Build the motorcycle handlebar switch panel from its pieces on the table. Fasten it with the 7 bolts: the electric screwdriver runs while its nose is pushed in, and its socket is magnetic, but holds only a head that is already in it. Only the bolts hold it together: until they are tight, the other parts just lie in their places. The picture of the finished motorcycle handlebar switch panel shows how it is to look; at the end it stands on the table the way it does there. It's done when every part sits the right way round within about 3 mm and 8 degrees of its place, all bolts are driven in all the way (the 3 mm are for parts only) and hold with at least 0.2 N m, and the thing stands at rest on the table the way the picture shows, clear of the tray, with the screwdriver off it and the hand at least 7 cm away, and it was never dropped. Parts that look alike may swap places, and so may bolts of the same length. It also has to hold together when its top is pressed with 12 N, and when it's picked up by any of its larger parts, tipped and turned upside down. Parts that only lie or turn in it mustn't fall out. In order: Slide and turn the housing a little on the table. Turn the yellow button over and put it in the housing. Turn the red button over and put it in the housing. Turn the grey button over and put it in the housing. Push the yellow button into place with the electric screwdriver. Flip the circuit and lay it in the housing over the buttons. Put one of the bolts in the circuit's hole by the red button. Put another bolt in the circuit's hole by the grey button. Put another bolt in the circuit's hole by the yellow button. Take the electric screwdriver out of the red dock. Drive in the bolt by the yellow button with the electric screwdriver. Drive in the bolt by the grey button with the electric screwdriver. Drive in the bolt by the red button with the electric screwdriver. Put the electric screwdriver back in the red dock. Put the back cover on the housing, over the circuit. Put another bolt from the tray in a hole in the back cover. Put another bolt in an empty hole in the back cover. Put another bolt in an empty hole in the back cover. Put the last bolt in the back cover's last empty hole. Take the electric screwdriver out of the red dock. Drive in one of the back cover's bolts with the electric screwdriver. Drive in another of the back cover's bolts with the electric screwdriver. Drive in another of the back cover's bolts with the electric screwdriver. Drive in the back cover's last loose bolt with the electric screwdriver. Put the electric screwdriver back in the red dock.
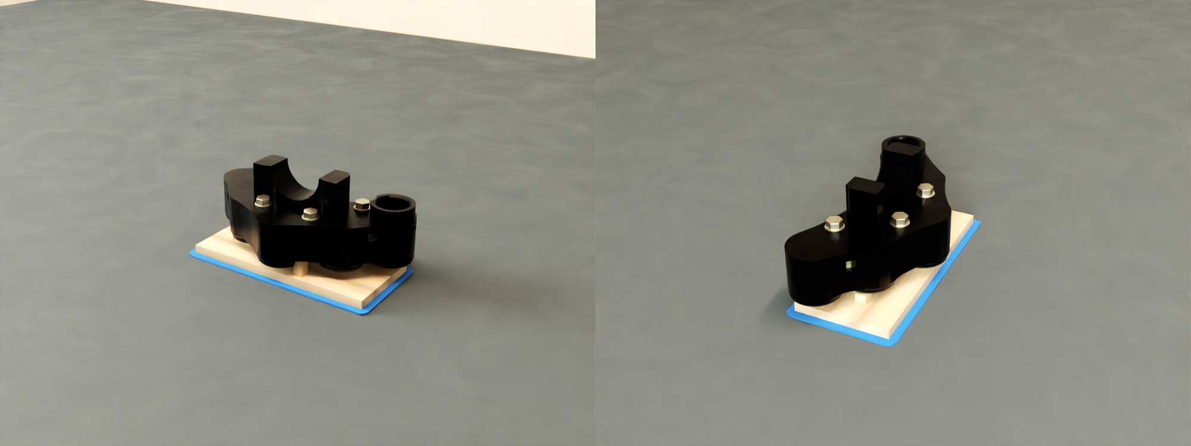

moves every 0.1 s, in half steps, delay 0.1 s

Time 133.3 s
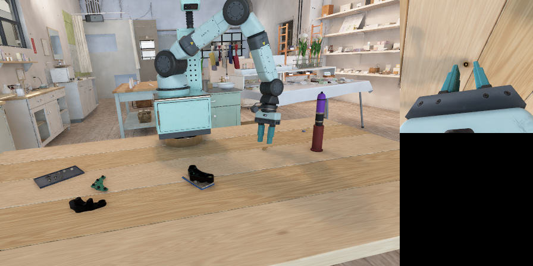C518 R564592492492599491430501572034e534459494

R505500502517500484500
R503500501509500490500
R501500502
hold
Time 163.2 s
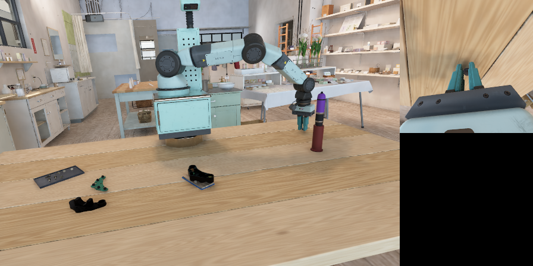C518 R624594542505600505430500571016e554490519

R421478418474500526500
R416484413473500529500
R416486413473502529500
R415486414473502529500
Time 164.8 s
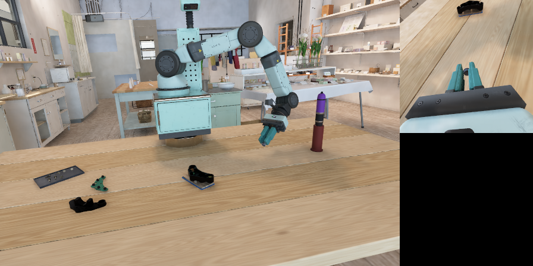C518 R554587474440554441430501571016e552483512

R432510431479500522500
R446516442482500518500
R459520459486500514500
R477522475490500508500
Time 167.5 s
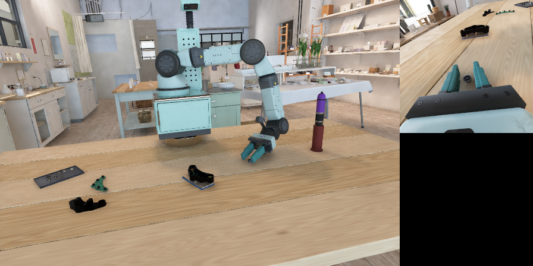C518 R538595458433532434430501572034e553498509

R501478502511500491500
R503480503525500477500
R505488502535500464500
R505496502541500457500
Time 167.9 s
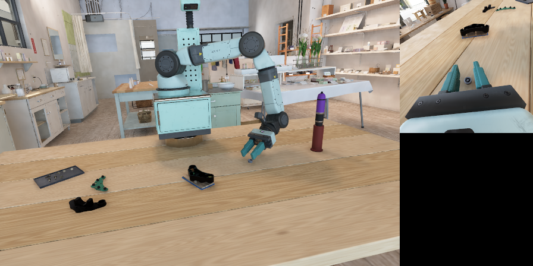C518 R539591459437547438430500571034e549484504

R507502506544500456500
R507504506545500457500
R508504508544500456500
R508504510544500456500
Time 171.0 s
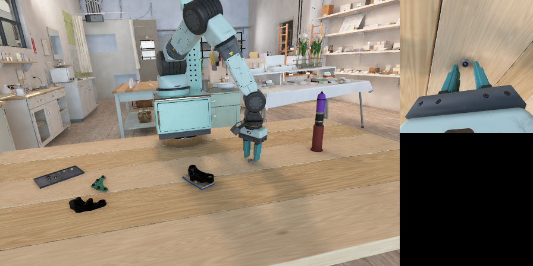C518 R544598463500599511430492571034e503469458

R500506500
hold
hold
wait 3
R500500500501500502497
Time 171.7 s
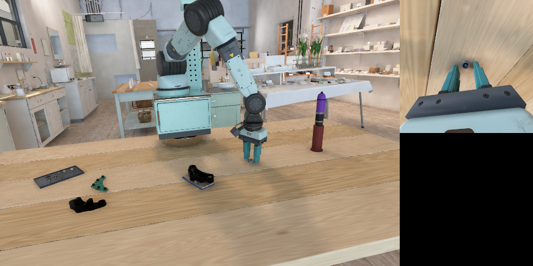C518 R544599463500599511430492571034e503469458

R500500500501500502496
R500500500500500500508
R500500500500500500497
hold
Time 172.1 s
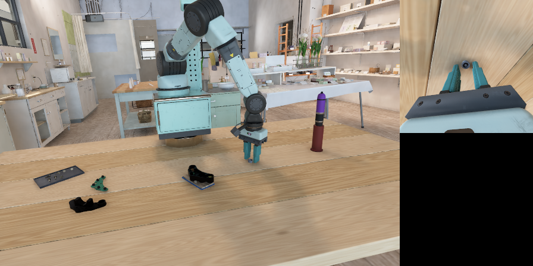C518 R544599463499599511430491571032e503469458

hold
R500500500500500500497
hold
R500500500500500500497
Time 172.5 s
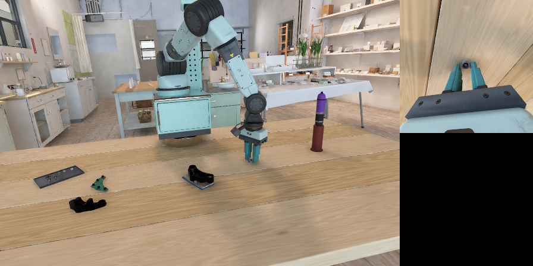C518 R544599463499599511430491571024e503469458

hold
R500500500500500500497
hold
R500500500500500500497
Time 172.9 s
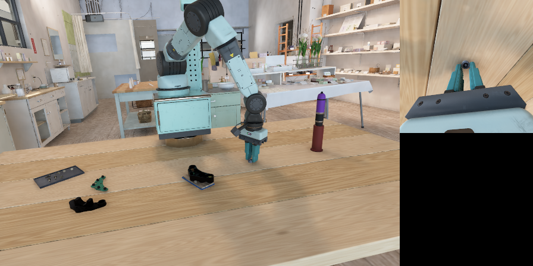C518 R544599463499599511430491571018e503469458

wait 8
R500498500
R497486499
R489472494
R467460479497500499500
R444458465
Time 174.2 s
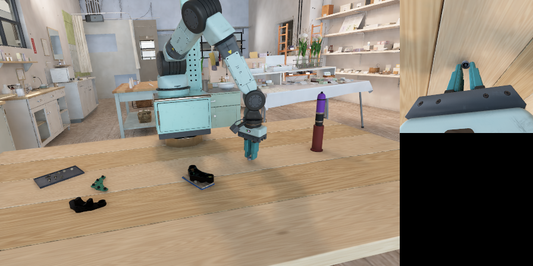C518 R539592460499599510430492571018e499465459

R426464453496500500500
R417472446496500500500
R417478446496500500500
R414480445496500500500
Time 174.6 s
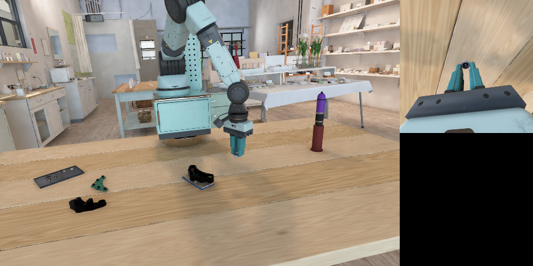C518 R524587451500600507430495572018e484458458

R415484446494500500500
R414490445e429490495
R416496444494500500500
R419500445
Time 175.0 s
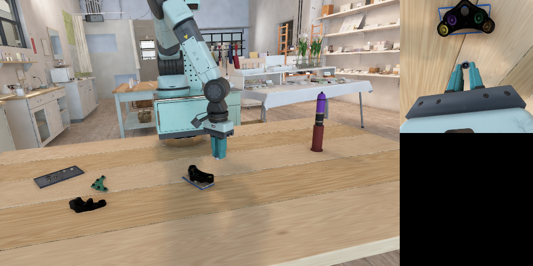C518 R506585440500600504430497572018e470455457

R423500450496500500500
R431502455496500500500
R448508463
R463514472496500502500
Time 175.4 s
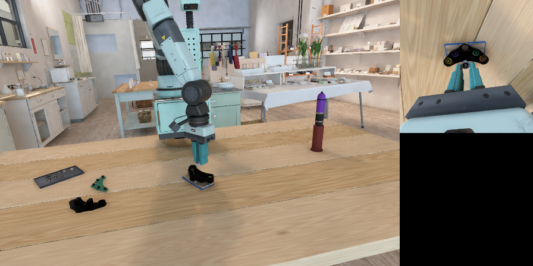C518 R492586431500600501430499572018e459457456

R481516486
R492514497
R497508499
hold
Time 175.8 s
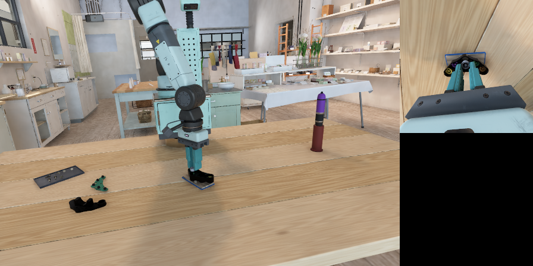C518 R489588429499600500430500572018e459458455

hold
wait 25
R500506500
R500512500
R500514500
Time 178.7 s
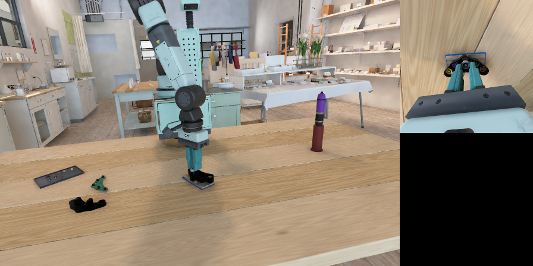C518 R490589429499600500430500572018e459459454

R500514500
R499512498
R499508498
hold
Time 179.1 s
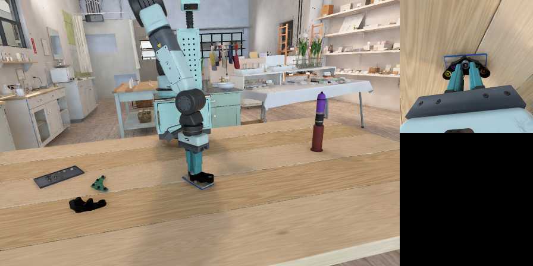C518 R489592428499600500430500572018e460461453

hold
R500500500
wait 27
R503498501501502497500
hold
R500502500500500500500
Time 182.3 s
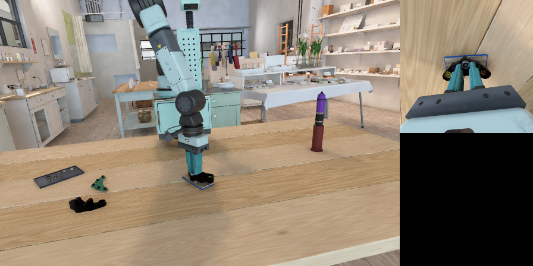C518 R490592429501600500431500572018e459461453

hold
hold
hold
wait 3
R500500500500500500508
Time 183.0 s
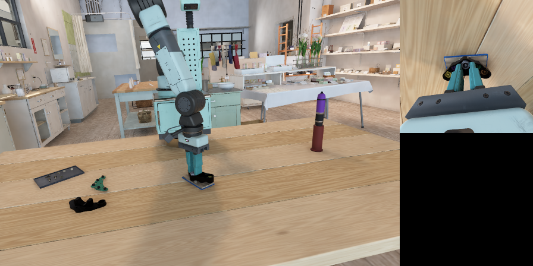C518 R490592429500600500431500572018e460461453

hold
hold
hold
R500498500
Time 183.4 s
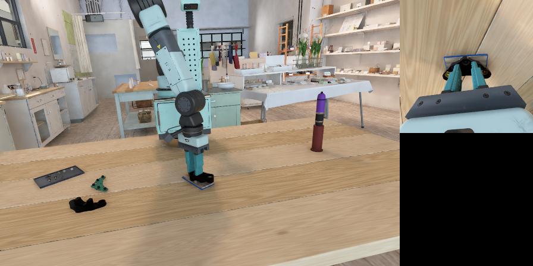C518 R490592429500600500431500572026e460461453

R500492500
R498484501
R498476501
R498472501
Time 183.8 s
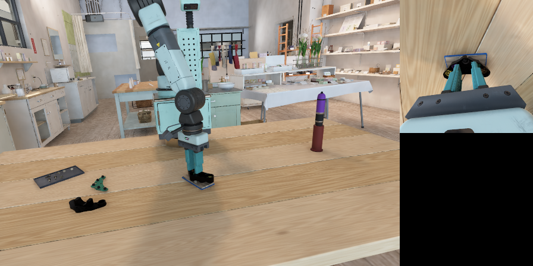C518 R489588429500600500431500572026e458459455

R501478502
R503486501
hold
hold
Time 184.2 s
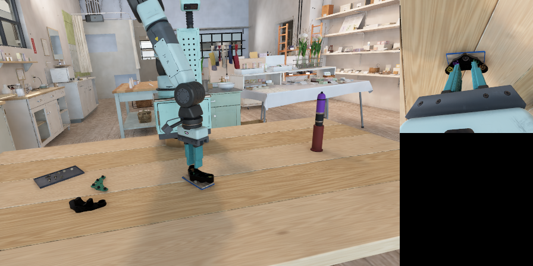C518 R490586429500600500431500572026e458457456

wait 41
R500496500500500500534
R503484501
R512470504500502500500
R536456513500504500500
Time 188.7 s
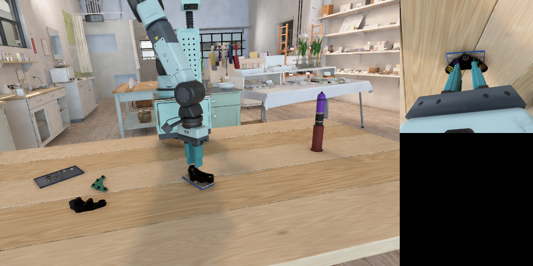C518 R490584429500600500431500572036e457455457

R558450526500506500500
R579448534500508500500e540466523
R586454536500508500500
R591456538500508500500
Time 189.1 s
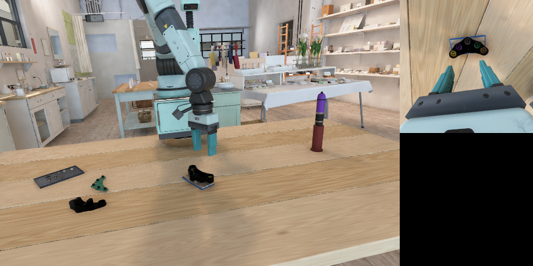C518 R503574434500600500434500575060e465448462

R590456539500510500500
R586456540500510500500
R589454541500508500500
R589456541502508499500
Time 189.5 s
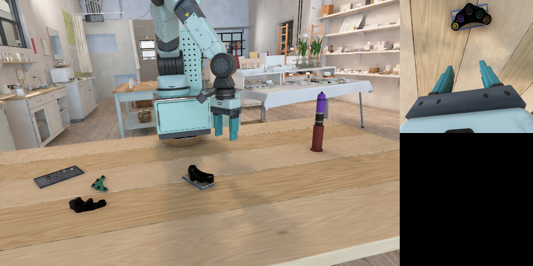C518 R522564442500600499439500580060e476442468

R589460541502508499500
R588464539500510500500
R591464538500510500500
R592464540500510500500
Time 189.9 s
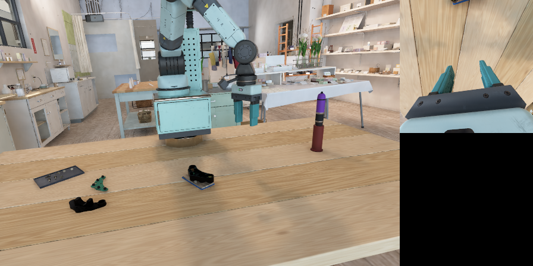C518 R540556450500600500445500583060e487440472

R590464540500508500500
R592464540500508500500
R594464539500508500500
R590466540502510499500
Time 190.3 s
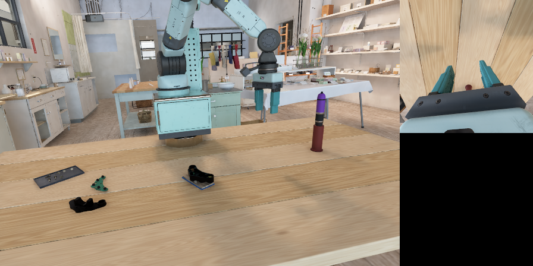C518 R562547459499600500451500587060e498441477

R593466542499510498500
R595468541499510498500
R598470544500508500500
R591474542500508500500
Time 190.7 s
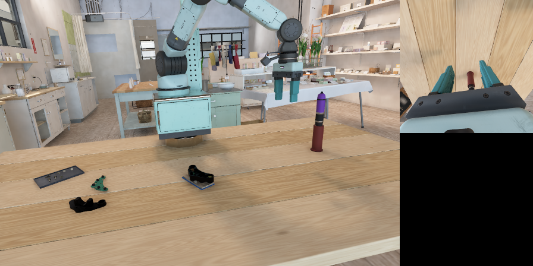C518 R582541468500600500457500590060e510445481

R592474544500510500500
R588474539500510500500
R588476539499510498500e562542524
R583478537499508498500
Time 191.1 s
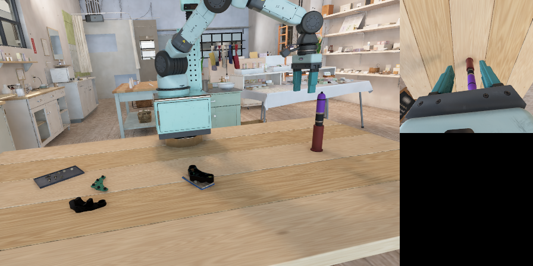C518 R598536475499600500463500593060e523452487

R575480536500508500500
R560486529500506500500
R546494522499504498500
R529500512499502498500
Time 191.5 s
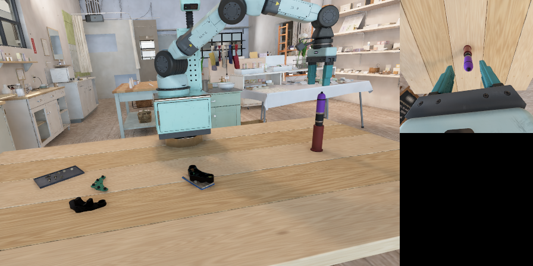C518 R613532482500600500467500595060e533460492

R518504506500502500500
hold
R503502501
hold
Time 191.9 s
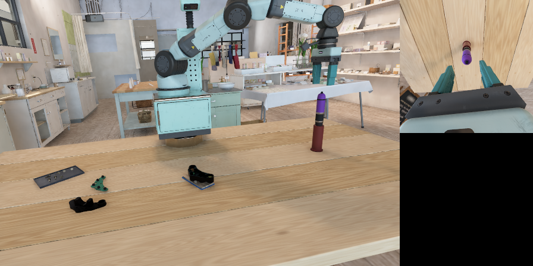C518 R616532483500600500469500595060e536462494

hold
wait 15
R500510500
R500522500
R500538500
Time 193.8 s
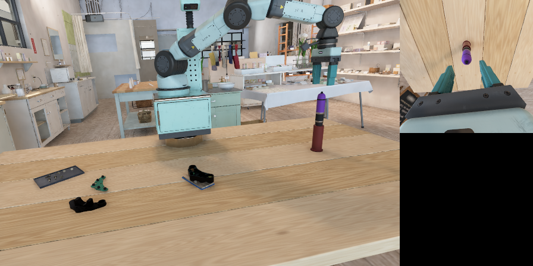C518 R616534483500600500468500595060e536463493

R500548500
R502558499
R501564497
R501564497
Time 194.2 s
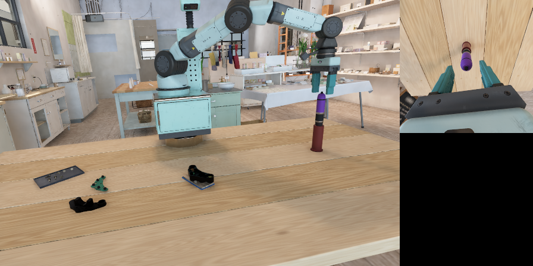C518 R616544483500600500469500595060e537467492

R500560500
R498548501
R498538501
R500526500
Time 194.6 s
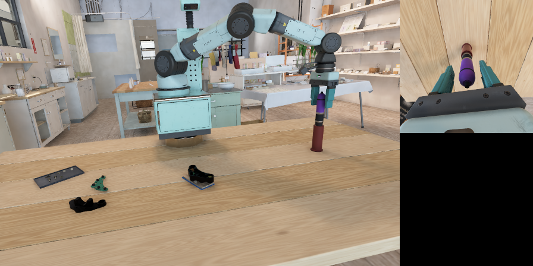C518 R616556483500600500468500595060e539471491

R500518500
R500510500
hold
hold
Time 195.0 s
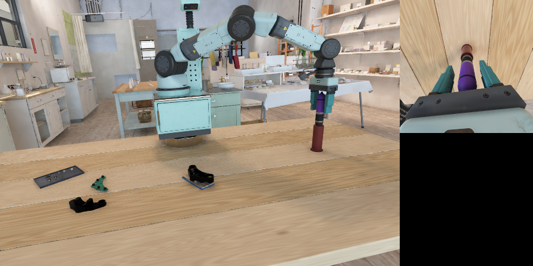C518 R616559483500600499469500595060e539472491

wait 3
R500500500500500500460
R500500500500500500460
R500500500500500500460
hold
R500500500500500500460
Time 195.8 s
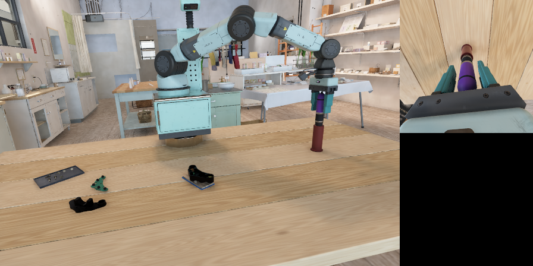C518 R616559483500600499469500595037e539472491

R500500500500500500469
hold
hold
hold
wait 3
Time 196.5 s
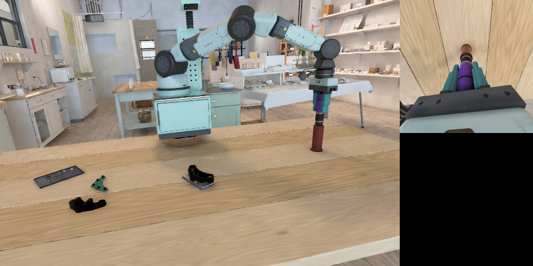C518 R616559483500600500469500595030e539472491

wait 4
R499496498
R499484498
R499464498
R500438500
R501416502
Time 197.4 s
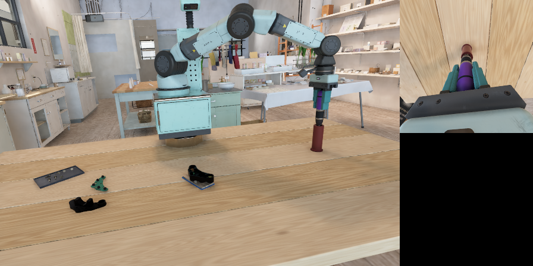C518 R616550483500600499469500595030e538469491

R500406500
R500404500
R498406501
R491412499
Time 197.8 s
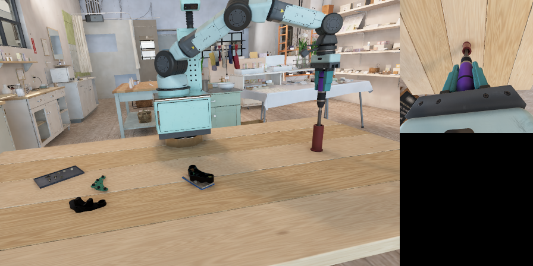C518 R616533483500600500469500595030e535462494

R463434489e460452486
R432460476
R408484467
R400498468
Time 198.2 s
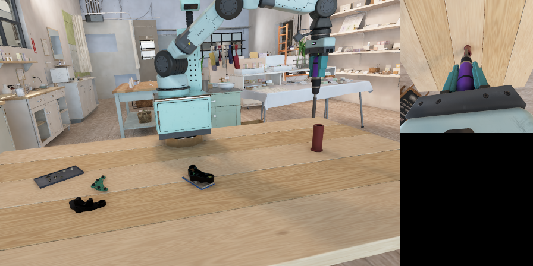C518 R601524478500600499469501595030e524450490

R397502467
R402500467
R399502464
R397504465
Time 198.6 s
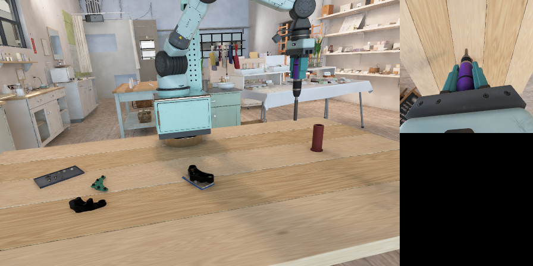C518 R580525471500600500469500595030e507438487

R395506466
R397506465
R400508468
R399508466500500500500
